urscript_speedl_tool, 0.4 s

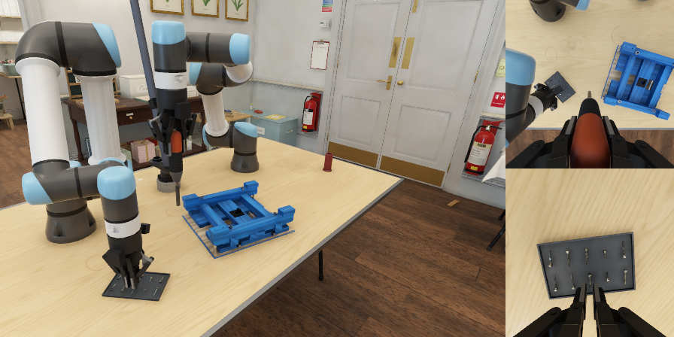R -288 576 633, 0 100 2, 98 0 -20, 9. L -196 268 792, 0 100 0, 68 0 74, 36. Camera 624, 1 38 92, 100 -4 0

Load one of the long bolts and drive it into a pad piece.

speedl(in_tool([0.000, 0.000, 0.014, 0.00, -0.02, 0.02]), a=5) # right
rq_move(227) # right
speedl(in_tool([0.000, 0.000, 0.001, 0.00, 0.00, 0.00]), a=5) # left
rq_move(252) # left
